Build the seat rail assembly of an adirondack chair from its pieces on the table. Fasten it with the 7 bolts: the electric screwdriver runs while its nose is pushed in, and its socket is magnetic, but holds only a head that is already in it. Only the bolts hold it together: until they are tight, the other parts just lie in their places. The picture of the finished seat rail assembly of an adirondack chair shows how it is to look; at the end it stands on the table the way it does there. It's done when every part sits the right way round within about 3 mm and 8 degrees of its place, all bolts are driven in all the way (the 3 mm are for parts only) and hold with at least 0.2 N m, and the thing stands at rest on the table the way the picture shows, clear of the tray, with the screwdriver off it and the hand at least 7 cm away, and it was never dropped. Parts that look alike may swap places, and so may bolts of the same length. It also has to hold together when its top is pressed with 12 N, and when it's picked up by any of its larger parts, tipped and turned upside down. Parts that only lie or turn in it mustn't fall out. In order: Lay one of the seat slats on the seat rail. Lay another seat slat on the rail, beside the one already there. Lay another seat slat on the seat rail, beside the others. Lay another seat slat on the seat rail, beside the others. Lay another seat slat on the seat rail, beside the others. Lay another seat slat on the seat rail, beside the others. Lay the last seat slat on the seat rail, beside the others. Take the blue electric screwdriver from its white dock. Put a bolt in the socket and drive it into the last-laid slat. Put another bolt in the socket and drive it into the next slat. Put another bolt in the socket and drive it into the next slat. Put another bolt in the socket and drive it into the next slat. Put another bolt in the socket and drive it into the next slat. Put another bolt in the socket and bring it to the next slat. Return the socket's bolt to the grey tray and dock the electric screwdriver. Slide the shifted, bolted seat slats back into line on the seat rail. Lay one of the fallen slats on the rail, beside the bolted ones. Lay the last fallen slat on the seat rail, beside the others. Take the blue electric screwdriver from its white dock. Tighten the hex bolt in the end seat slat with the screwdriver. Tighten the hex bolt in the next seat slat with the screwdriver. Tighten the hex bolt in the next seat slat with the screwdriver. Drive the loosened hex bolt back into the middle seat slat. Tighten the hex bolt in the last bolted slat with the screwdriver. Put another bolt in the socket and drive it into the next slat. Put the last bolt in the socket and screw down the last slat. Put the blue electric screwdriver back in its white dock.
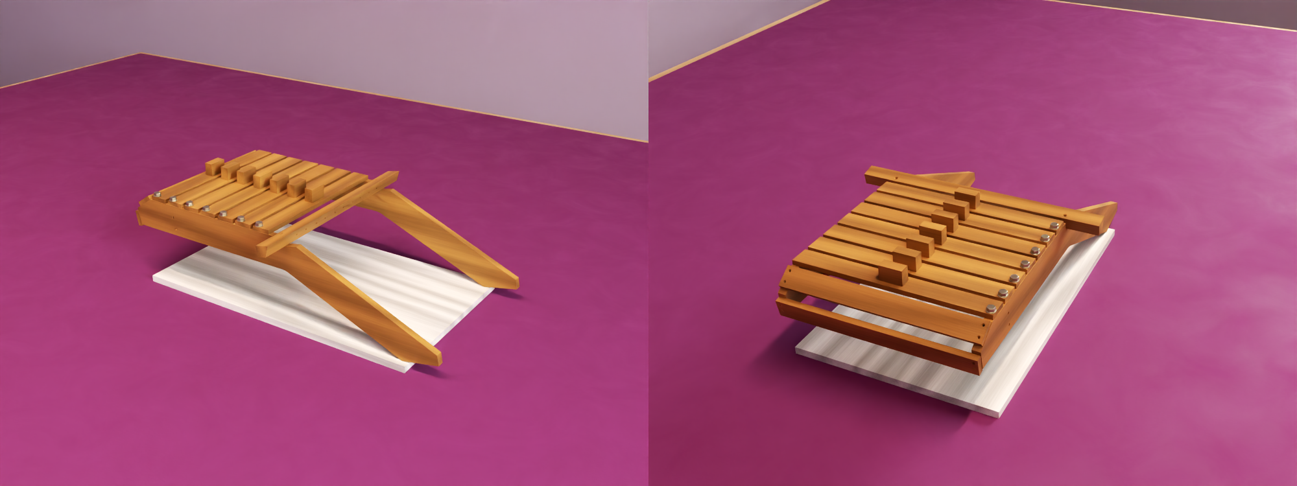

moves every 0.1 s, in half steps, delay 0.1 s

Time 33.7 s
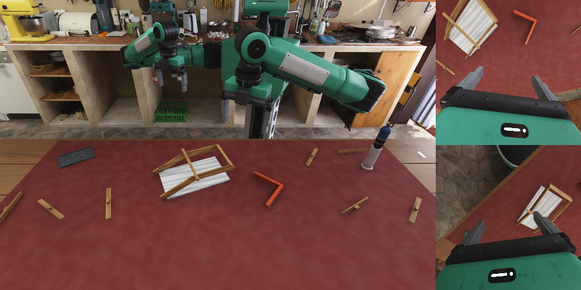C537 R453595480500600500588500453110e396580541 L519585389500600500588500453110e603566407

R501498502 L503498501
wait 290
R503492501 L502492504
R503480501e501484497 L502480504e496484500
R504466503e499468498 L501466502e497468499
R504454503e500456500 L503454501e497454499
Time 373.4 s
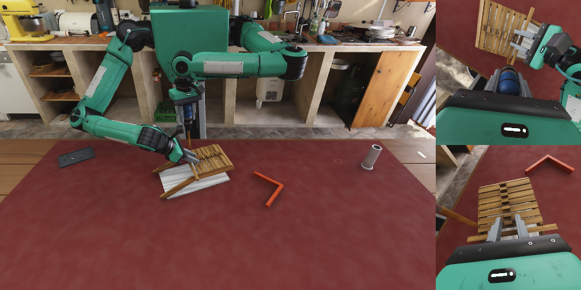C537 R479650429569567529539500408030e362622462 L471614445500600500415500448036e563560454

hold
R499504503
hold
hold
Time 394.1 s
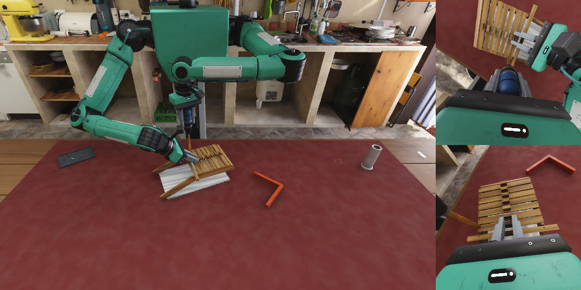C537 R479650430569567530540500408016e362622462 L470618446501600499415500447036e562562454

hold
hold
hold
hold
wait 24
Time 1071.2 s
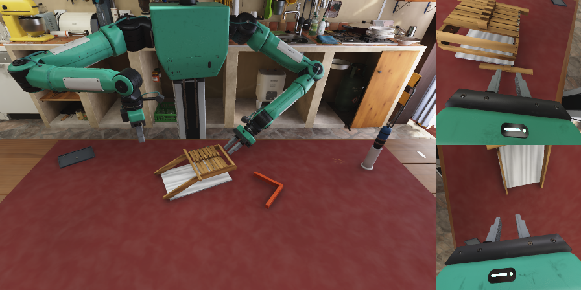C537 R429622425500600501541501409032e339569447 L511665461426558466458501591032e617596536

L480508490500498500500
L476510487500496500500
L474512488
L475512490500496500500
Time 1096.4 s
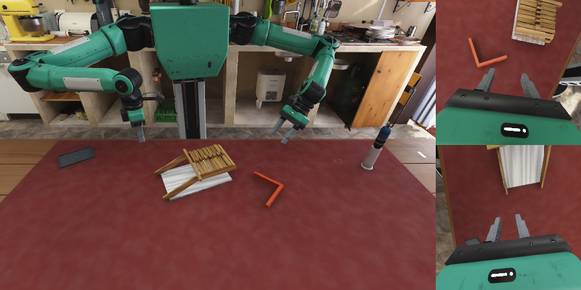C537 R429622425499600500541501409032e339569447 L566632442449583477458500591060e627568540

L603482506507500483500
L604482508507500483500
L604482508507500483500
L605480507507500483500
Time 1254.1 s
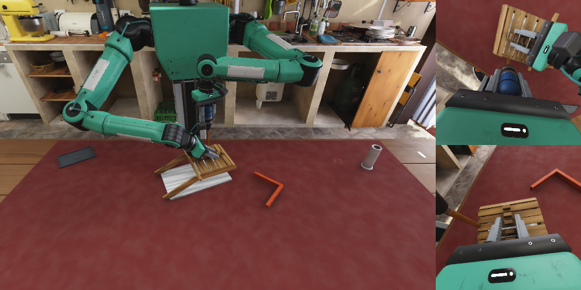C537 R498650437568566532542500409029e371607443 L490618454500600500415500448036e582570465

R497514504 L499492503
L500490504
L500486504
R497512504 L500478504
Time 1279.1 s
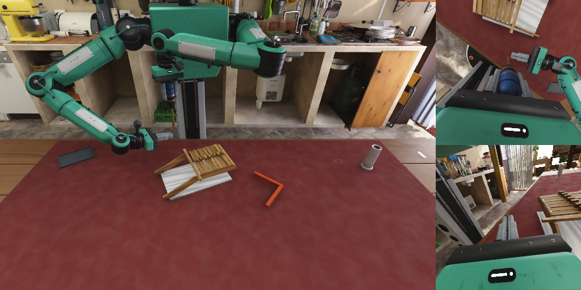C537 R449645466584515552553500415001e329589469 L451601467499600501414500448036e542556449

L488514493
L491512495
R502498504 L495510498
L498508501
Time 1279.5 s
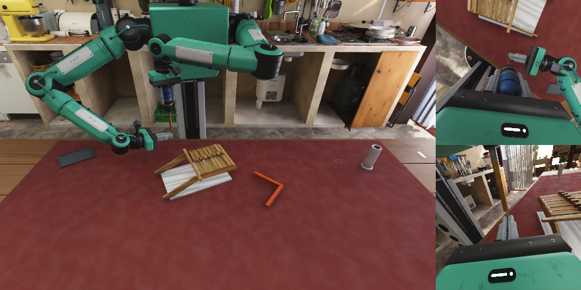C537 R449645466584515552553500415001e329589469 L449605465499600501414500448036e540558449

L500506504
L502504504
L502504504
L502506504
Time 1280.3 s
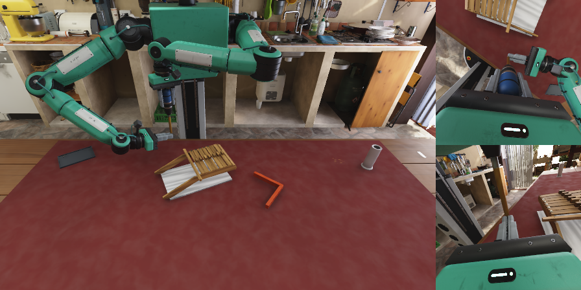C537 R449645466584516552552501415001e329589469 L449608465499600500414499448036e540559449

L501506502
L499504503
L499500503
L501498502
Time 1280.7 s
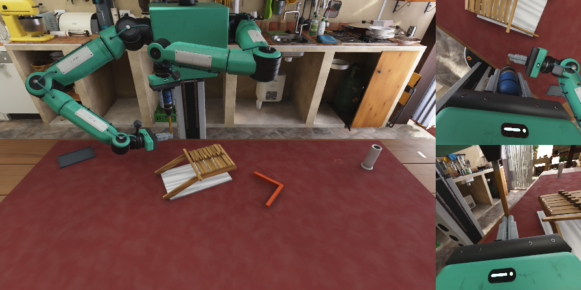C537 R449645466584516552552501415001e329589469 L448608465500600500415500448036e540559449

L501498502
hold
hold
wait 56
R502496504500500500515
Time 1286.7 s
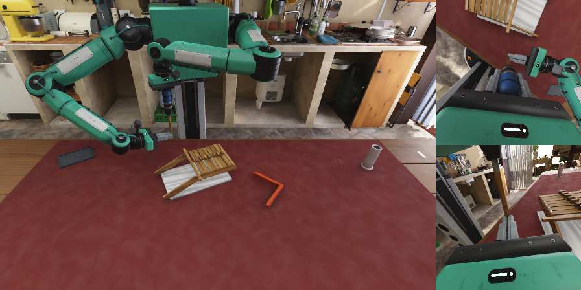C537 R449645466584516552553500415001e329589469 L448607465500600501414500448036e540559449

R504496503500500500510
L502498504
R501500502
hold
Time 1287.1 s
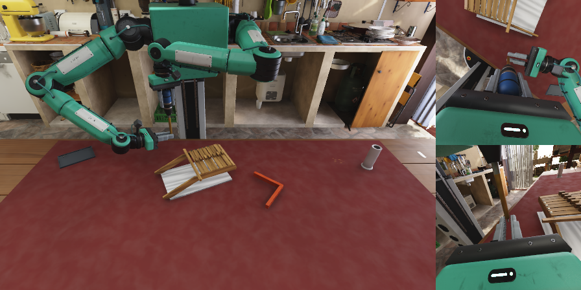C537 R449645466584516552553500415011e329589469 L448608465499600500414499448036e540559449

hold
L503494501
R498498501
R497498499 L504492503
R496498497 L504490503
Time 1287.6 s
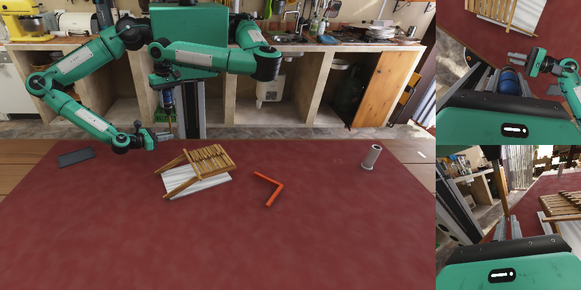C537 R448645465584516552553501415011e329589469 L449607465499600500414500448036e540559449

R494498496 L504488503
R489496496 L504484505
R490496494 L507480505
R497496490499500503500 L509478505
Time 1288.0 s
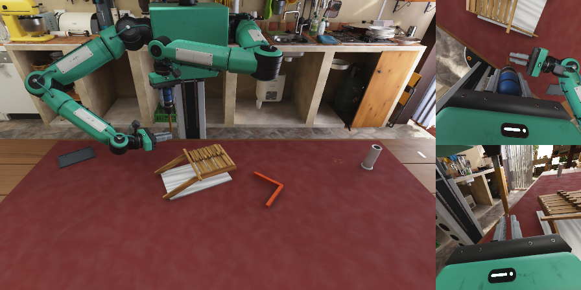C537 R447644464584516552553501415011e328588470 L449605465499600500414499448036e541557449

R513494485496500506500 L519478502
R534492479494502510500 L534480497
R556492473492504515518e527502460 L552484493
R576494468490504520500 L569492487
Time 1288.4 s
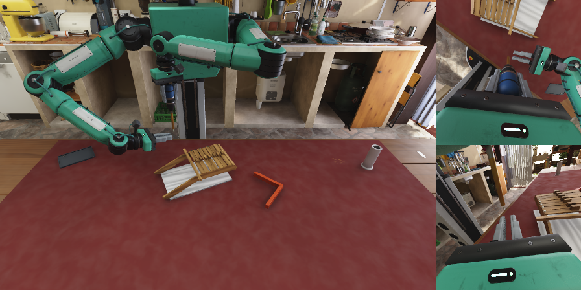C537 R451643460583522551552501414014e331588465 L454601465499600500414499448036e548556450

R589494464487504524500 L580500486
R596496465487504524500 L587504487
R597494466487506524500 L587504487
R597492466485508525500 L587502487
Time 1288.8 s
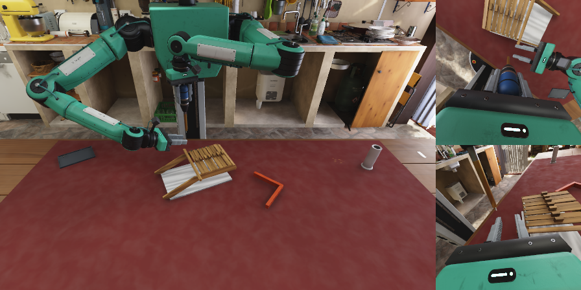C537 R470643452579539546549502413029e344589450 L471602461499600500414499448036e566557455

R596488465485508525500e592462409 L583502489
R594488464485506525500 L578506491
R587492465487506524500 L565512493
R575502471490506520500 L549518496
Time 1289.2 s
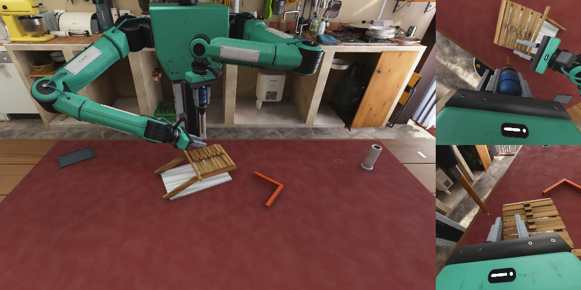C537 R490641444573557538545502411029e364580432 L488604458499600500414499448036e582558464

R558512477492506515500 L530520499
R538522486494504510500 L513522500
R522528496496502506500 L501518502
R511532499 L496512502
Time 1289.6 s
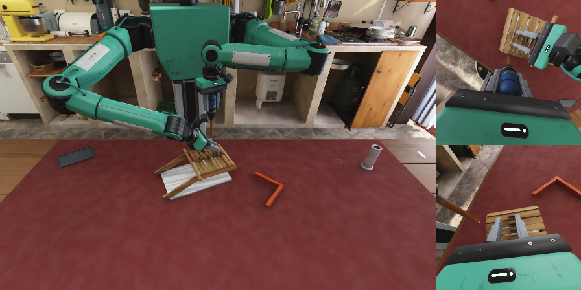C537 R501645440567566532542501409029e377577426 L494609457499600500414499448036e586561466

R503528501 L499506503
R501520502 L499502503
R502512504
R501508502
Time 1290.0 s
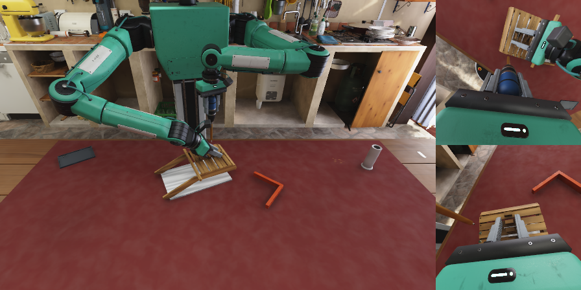C537 R502650440567567532542501409029e378580426 L494611457499600500414499448036e586561467

R498508501498500501500
hold
L501498502
hold
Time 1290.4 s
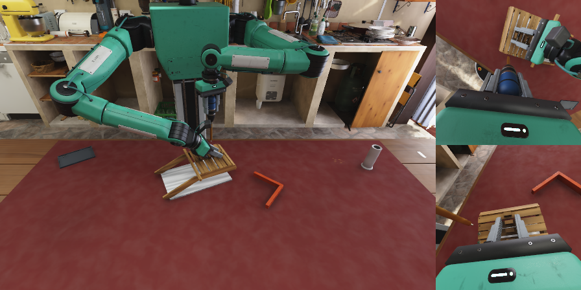C537 R502650440568567532542500409029e378581426 L494611457499600500414499448036e586562467

R497506504
hold
hold
hold
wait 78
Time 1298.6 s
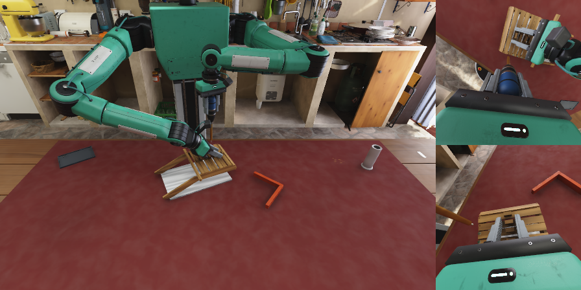C537 R502650440568567531542500409029e378580426 L494611458499600500414499448036e586562467

hold
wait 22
L500500500
L503502496
L504504494
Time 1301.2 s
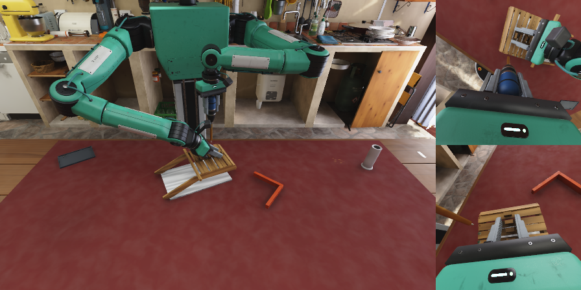C537 R502650440568567531542500409029e378580426 L494611457499600500414499448036e586562467

L505506493
L505506496
L504506498
L501506502
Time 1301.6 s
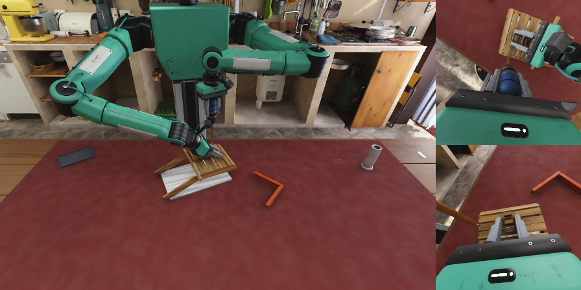C537 R502650440568567531542500409029e378580426 L495613456499600500415499448036e587563467

L501504502
L499502503
L499502503
L499502503
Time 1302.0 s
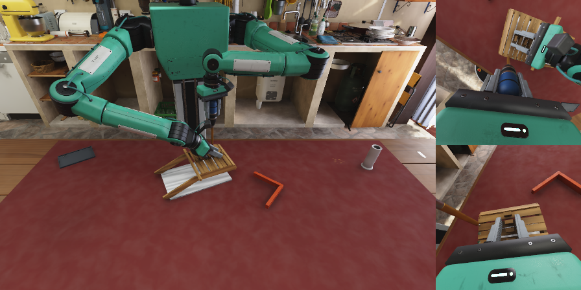C537 R502650440568567531542500409029e378580426 L495614456499600500414499448036e587564467

L499502503
L501502502
L501502502
L501502502
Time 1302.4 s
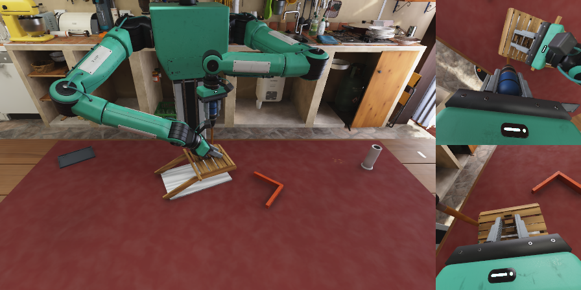C537 R502650440568567531542500409029e378580426 L495615456499600500414499448036e587564468

L501502502
L501502502
R501498502500500500500 L501496502
hold
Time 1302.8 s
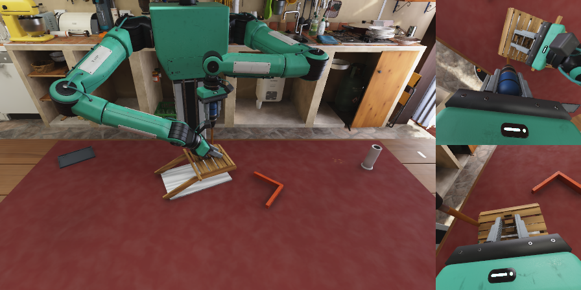C537 R502650440568566532542500409029e378581426 L495616456499600500414499448036e587565468

hold
hold
hold
hold
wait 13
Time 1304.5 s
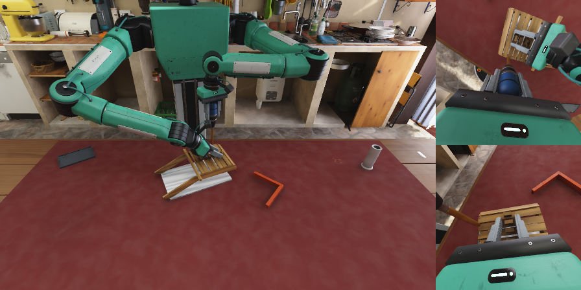C537 R502650439568566532542500409029e378580426 L495616456499600500414499448036e587565468

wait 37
R499500503 L501498502
R500502504
R500504504498502501500
R499506503 L501500502
R501506502 L500502500
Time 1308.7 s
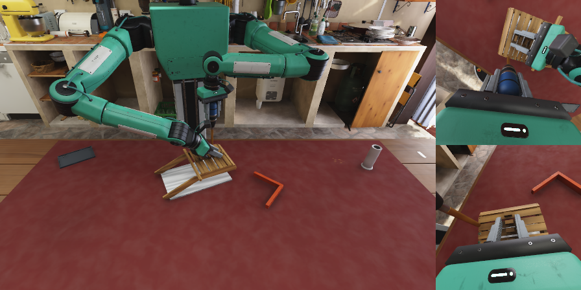C537 R502650440568567531541500409029e378580426 L495616456499600500414499448036e587565468

R501504502501500502500 L500506500
L501510502
L502510504
L502508504
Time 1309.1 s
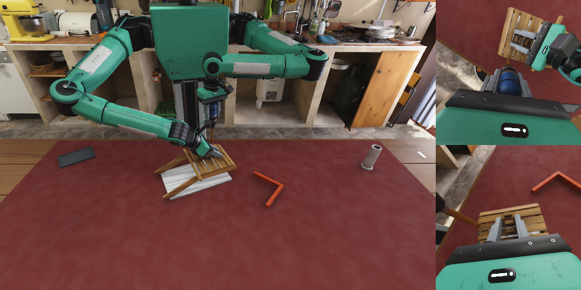C537 R502650440568567531541500409029e378580426 L495617456499600500414499448036e587565468

L502508504
L501510502
hold
hold
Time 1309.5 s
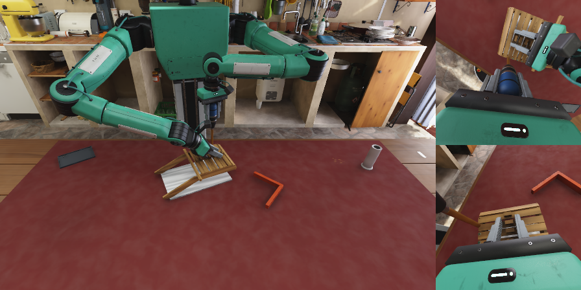C537 R502650440568567531541500409029e378580426 L495617456499600500414499448036e587565468

R501504502498500501470
hold
hold
R499506503501500502500
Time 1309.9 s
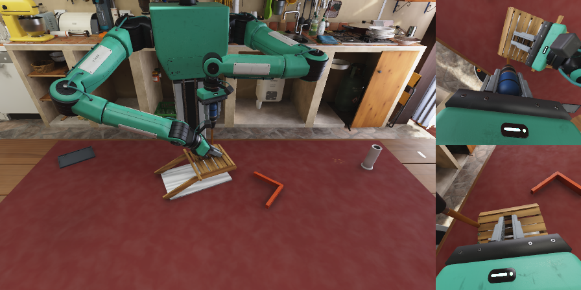C537 R502650439568567530541500409016e378580426 L495617456499600500414499448036e587565468

hold
hold
L502508504
hold
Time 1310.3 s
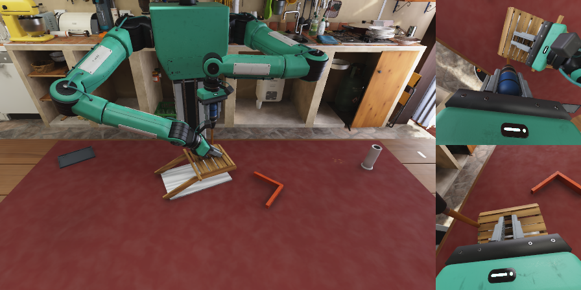C537 R502650439568567531541500409016e378580426 L495618456499600500414499448036e587566468

L501508502
R499508503
R499510503 L501510502
hold
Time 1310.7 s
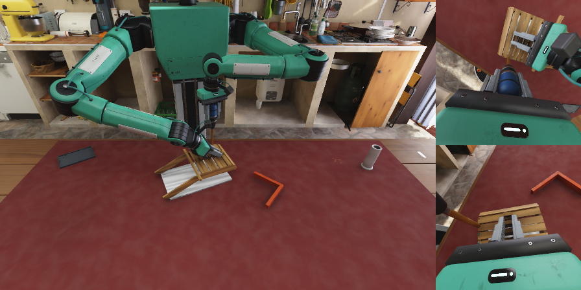C537 R502650439568567531541500409016e378580426 L495618456499600500414499448036e587566468

R499512503
hold
L501510502
hold
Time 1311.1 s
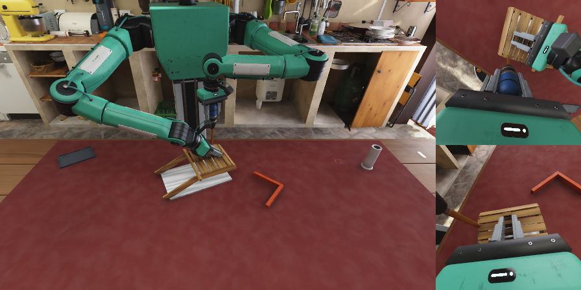C537 R502650439568567531541500409016e378581426 L495618456499600500414499448036e587566468

L501510502
hold
L501510502
hold
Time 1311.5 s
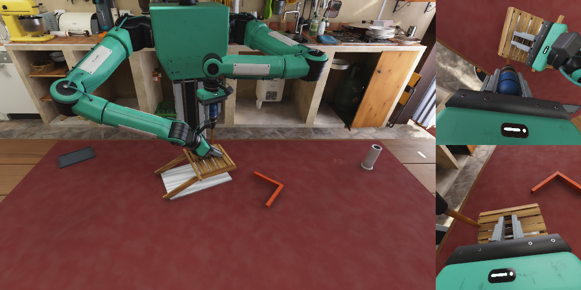C537 R502650439568567531541500409016e378581426 L495618456499600500414499448036e587566468

hold
hold
hold
hold
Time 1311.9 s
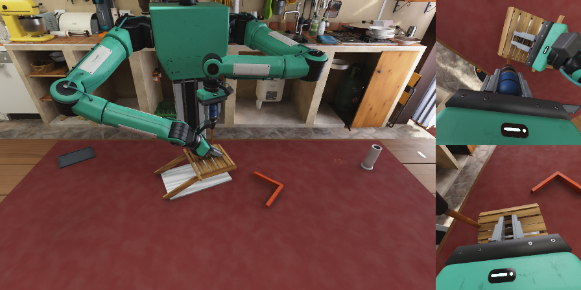C537 R502650439568566531541500409016e378581426 L495618456499600500414499448036e587566468

hold
hold
hold
hold
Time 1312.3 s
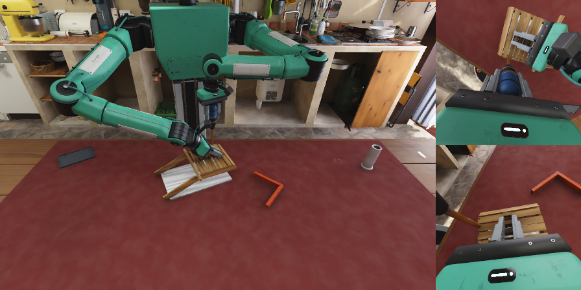C537 R502650439568566531541500409016e378581426 L495618456499600500415499448036e587566468

hold
hold
hold
hold
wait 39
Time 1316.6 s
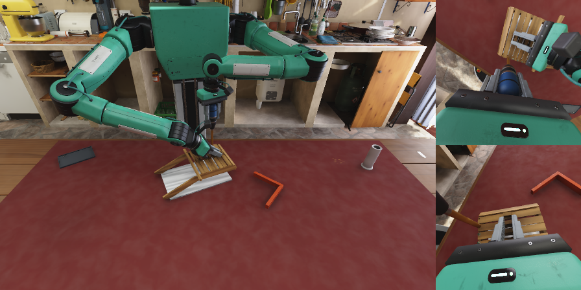C537 R502650439568566531541500409016e378581426 L495618456499600500414499448036e587566468

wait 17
R499512503499500503515
R499512503499500503514 L501506502
L501504502
L501500502
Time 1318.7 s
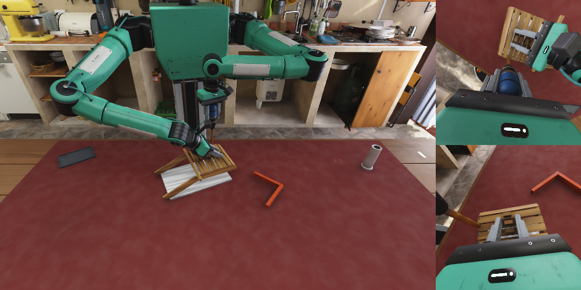C537 R502650439568566531541500409030e378581426 L495618456499600500414499448036e587566468

L502498504
L500494504
L500490504
L499488503
